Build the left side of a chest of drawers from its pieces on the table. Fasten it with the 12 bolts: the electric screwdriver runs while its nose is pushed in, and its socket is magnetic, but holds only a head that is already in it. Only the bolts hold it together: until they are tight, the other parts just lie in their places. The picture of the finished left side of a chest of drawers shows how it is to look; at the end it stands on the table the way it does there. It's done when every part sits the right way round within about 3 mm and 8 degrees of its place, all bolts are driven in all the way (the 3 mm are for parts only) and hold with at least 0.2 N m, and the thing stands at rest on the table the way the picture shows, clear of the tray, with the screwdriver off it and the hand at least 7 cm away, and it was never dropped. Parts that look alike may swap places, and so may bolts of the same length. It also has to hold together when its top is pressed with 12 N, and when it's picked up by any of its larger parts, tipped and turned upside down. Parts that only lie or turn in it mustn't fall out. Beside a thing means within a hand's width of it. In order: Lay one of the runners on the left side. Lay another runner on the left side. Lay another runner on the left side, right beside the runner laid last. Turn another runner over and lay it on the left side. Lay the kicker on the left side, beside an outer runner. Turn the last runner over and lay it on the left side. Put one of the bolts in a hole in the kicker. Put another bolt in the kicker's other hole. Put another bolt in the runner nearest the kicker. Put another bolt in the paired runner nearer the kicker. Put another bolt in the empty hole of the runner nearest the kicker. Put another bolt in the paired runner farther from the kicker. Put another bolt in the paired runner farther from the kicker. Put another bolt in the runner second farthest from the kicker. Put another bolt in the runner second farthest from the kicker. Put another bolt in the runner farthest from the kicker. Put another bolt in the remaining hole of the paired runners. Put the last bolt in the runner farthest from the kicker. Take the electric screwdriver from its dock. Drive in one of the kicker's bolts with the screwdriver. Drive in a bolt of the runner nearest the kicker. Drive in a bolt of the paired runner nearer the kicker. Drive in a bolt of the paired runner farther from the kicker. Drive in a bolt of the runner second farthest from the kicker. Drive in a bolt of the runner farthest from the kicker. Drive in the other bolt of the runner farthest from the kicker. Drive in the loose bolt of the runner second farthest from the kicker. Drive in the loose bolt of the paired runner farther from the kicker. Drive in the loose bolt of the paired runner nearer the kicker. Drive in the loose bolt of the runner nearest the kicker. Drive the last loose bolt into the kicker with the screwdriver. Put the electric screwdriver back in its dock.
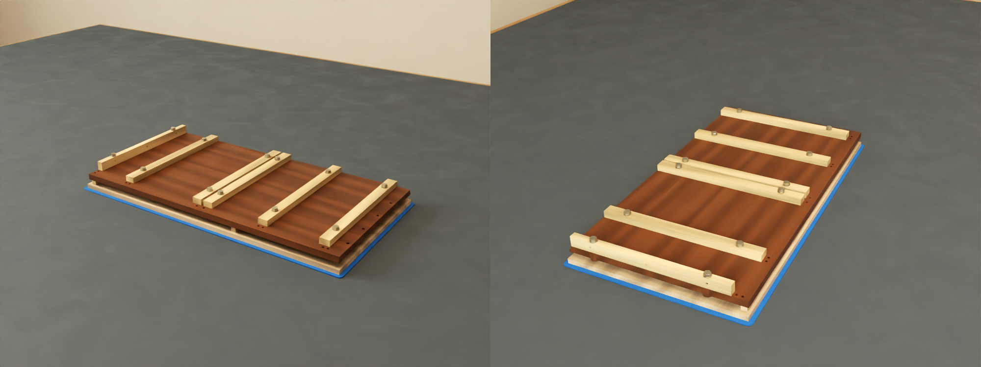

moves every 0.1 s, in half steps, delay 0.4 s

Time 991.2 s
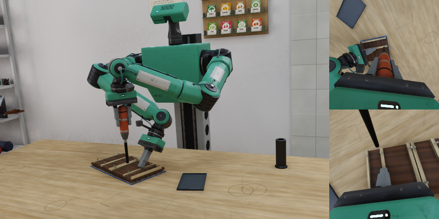C511 R467623587453579460435499576000e425533653 L456576576500600500406500466034e538558604

hold
hold
hold
hold
R498502501
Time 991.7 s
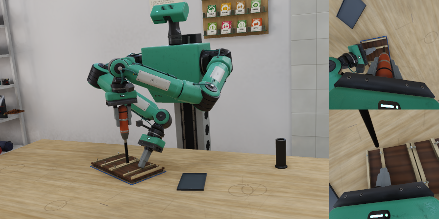C511 R467623587453579460435499576000e425533653 L456576576500600500406500466034e538558604

R498504501
hold
hold
hold
hold
hold
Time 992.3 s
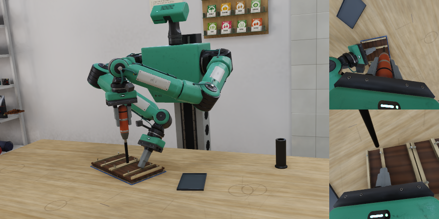C511 R467623587453579460435499576000e425533653 L456576576500600500406500466034e538558604

hold
hold
hold
hold
hold
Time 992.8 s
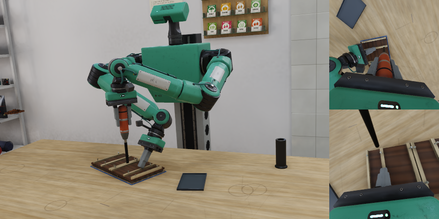C511 R467623587453579460435499576000e425533653 L456576576500600500406500466034e538558604

hold
hold
hold
hold
hold
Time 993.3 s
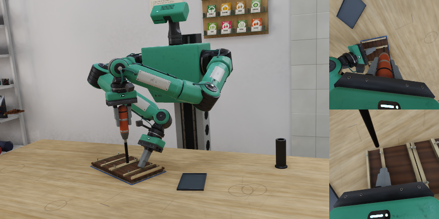C511 R467623587453579460435499576000e425533653 L456576576500600500406500466034e538558604

hold
hold
hold
hold
hold
hold
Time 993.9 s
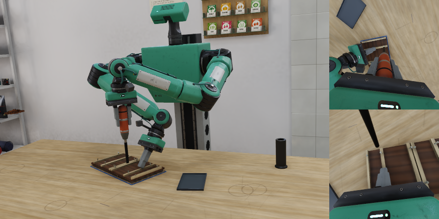C511 R467623587453579460435499576000e425533653 L456576576500600500406500466034e538558604

hold
hold
hold
hold
hold
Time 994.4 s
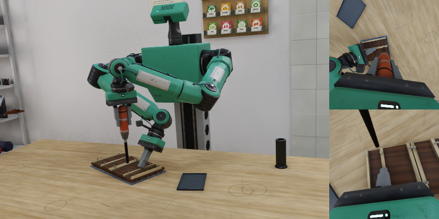C511 R467623587453579460435499576000e425533653 L456576576500600500406500466034e538558604

hold
hold
hold
hold
hold
hold
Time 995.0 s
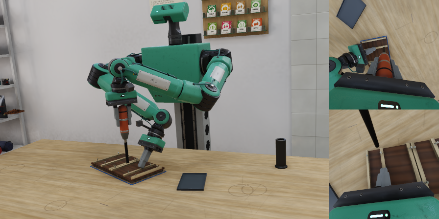C511 R467623587453579460435499576000e425533653 L456576576500600500406500466034e538558604

hold
hold
hold
hold
hold
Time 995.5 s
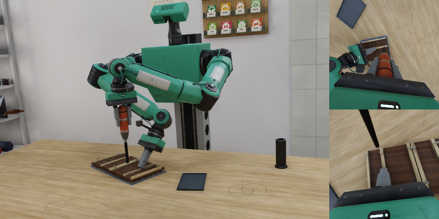C511 R467623587453579460435499576000e425533653 L456576576500600500406500466034e538558604

hold
hold
hold
hold
hold
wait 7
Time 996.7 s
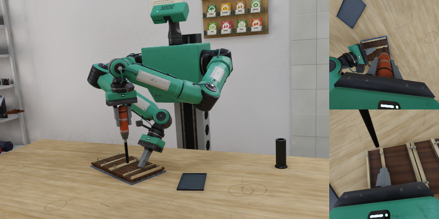C511 R467623587453579460435499576000e425533653 L456576576500600500406500466034e538558604

hold
hold
hold
hold
hold
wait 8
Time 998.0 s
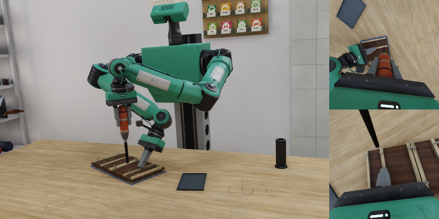C511 R467623587453579460435499576000e425533653 L456576576500600500406500466034e538558604

hold
hold
hold
hold
hold
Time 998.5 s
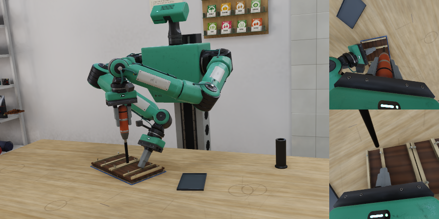C511 R467623587453579460435499576000e425533653 L456576576500600500406500466034e538558604

hold
hold
hold
hold
hold
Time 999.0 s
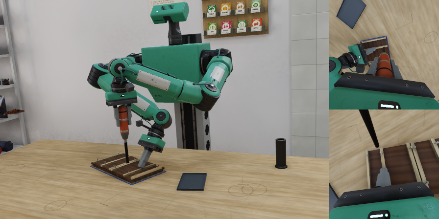C511 R467623587453579460435499576000e425533653 L456576576500600500406500466034e538558604

hold
hold
L499500503
L499510503e506492495
L498522505e515488490
L500528504e516490492
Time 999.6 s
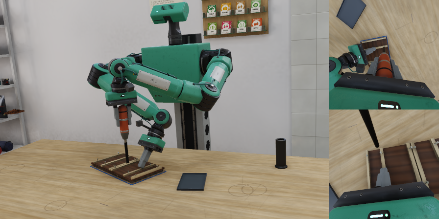C511 R467623587453579460435499576000e425533653 L456576576500600500406500466034e538558604

L500530504e513494496
L500520504e509492496
L499510503
L499504503e503488496
L499502503
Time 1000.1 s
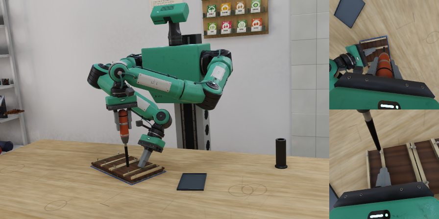C511 R467623587453579460435499576000e425534653 L456580576500600500406500466034e541556602

L499500503e503486496
L499500503
Le503488496
L501502502
Le502492499
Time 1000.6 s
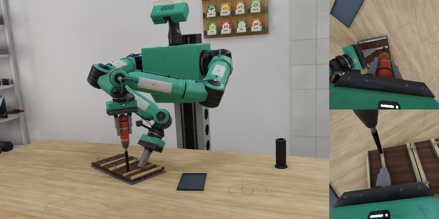C511 R467623587453579460435499576000e425534653 L456585577500600500406500466034e543554601

hold
hold
hold
hold
hold
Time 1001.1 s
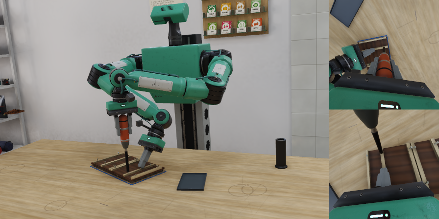C511 R467623587453579460435499576000e425534653 L456585577499600500406500466034e544551600

hold
hold
hold
L499504503
hold
L499506503
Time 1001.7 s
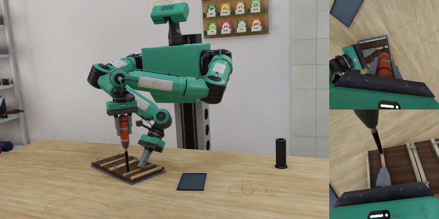C511 R467623587453579460435499576000e425534653 L456585577499600500406500466034e544551600

hold
L501506502
hold
hold
L499506503
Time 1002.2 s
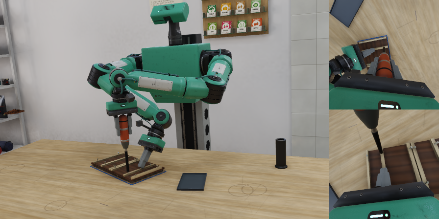C511 R467623587453579460435499576000e425534653 L456585577500600500406500466034e544551600

hold
L501506502
L501506502
hold
L499508503
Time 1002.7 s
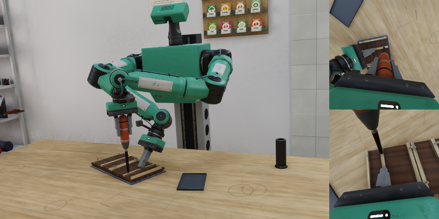C511 R467623587453579460435499576000e425534653 L456586577500600501406500466034e544551600

hold
hold
hold
hold
hold
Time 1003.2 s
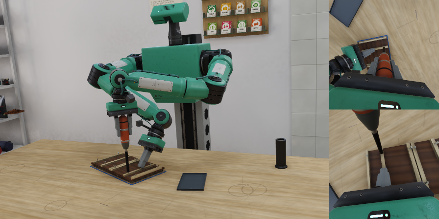C511 R467623587453579460435499576000e425534653 L456586577500600500406500466034e544551600

L501508502
hold
hold
hold
hold
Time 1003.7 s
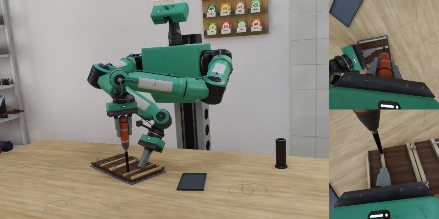C511 R467623587453579460435499576000e425534653 L456586577500600500406500466034e544551600

hold
hold
hold
L499508503
hold
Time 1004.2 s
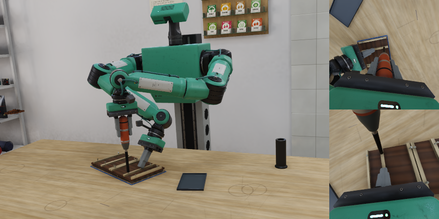C511 R467623587453579460435499576000e425534653 L456587577499600500406500466034e544551600

hold
hold
hold
L501508502
hold
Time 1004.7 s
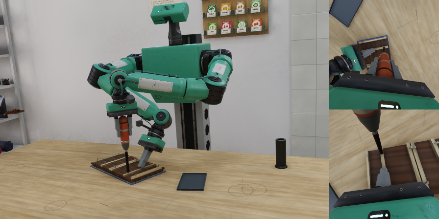C511 R467623587453579460435499576000e425534653 L456587577500600500406500466034e544551600

hold
hold
hold
Le440626556
hold
